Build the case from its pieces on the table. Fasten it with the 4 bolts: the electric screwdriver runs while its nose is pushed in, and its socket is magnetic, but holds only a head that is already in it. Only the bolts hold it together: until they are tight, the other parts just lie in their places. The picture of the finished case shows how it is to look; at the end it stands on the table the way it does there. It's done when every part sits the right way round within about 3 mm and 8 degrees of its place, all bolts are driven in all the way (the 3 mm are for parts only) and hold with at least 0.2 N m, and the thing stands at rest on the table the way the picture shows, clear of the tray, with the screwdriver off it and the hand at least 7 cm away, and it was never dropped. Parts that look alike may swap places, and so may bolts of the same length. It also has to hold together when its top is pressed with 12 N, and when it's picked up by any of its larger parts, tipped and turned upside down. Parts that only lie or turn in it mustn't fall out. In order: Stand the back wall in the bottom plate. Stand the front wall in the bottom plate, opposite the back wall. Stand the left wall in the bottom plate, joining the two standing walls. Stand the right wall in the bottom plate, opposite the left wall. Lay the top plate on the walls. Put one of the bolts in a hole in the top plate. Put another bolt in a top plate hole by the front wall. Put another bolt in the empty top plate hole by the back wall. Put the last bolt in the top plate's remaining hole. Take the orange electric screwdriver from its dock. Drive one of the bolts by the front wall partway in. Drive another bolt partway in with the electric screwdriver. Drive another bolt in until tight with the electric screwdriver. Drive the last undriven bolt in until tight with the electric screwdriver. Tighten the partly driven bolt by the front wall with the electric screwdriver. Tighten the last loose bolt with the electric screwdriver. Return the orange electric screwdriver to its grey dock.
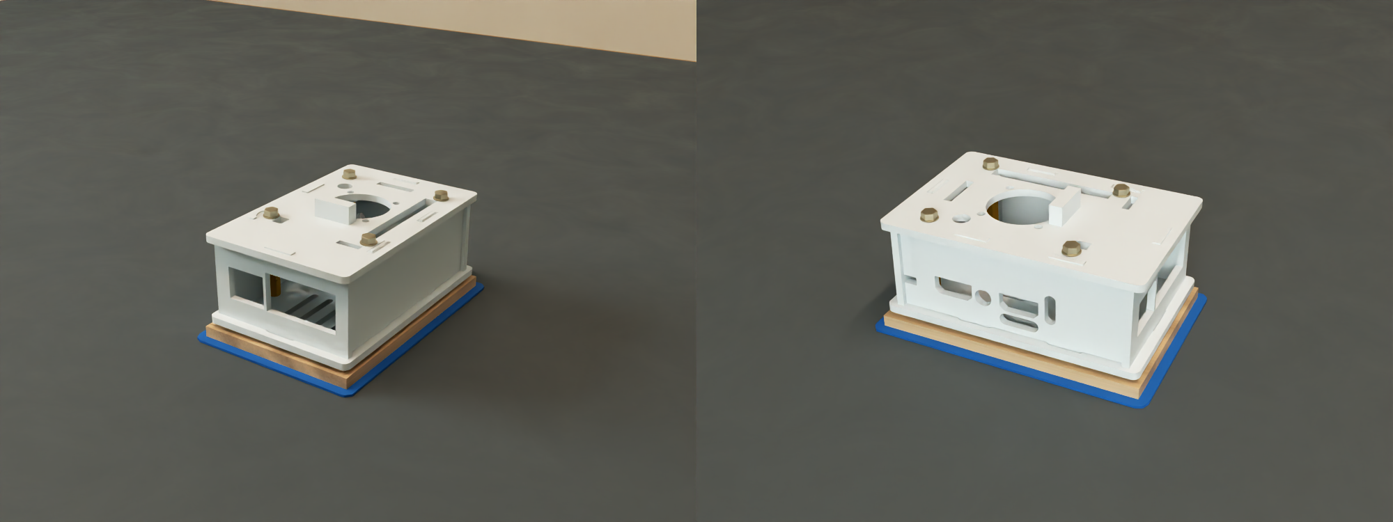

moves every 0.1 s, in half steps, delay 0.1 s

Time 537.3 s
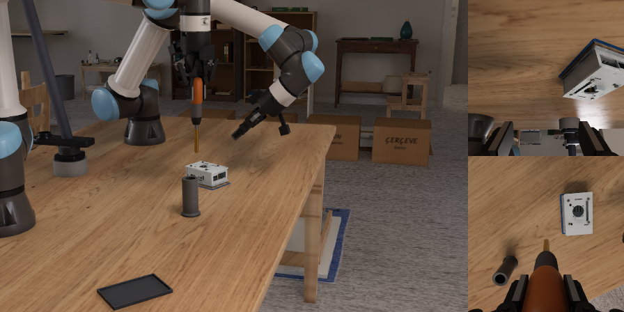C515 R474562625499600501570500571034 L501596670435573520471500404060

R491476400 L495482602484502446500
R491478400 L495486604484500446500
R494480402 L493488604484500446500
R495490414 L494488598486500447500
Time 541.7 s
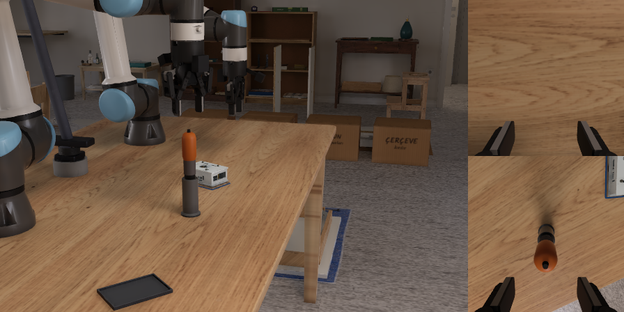C515 R472562590499600500570501571060 L499589712501600500470501405060

R500478500
R500490500
hold
hold
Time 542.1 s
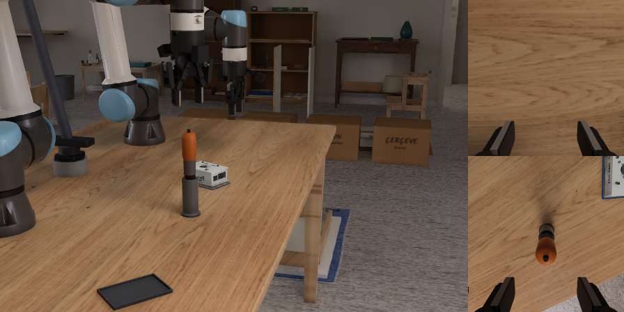C515 R472559590499600500570501571060 L499589712501600500470501405060

hold
hold
hold
hold
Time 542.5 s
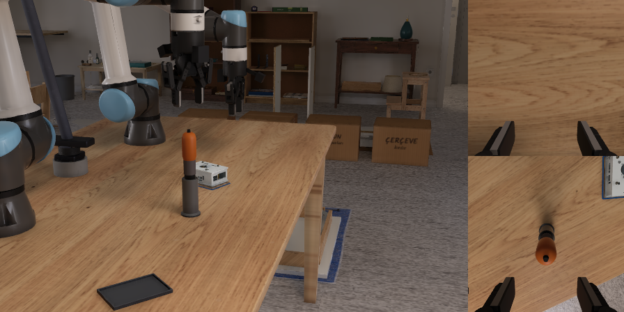C515 R472560590499600500570501571060 L499589712501600500470501405060

hold
hold
hold
hold
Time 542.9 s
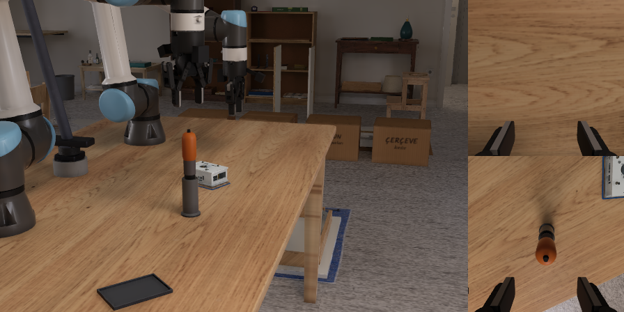C515 R472560590499600500570501571060 L499589712501600500470501405060

done
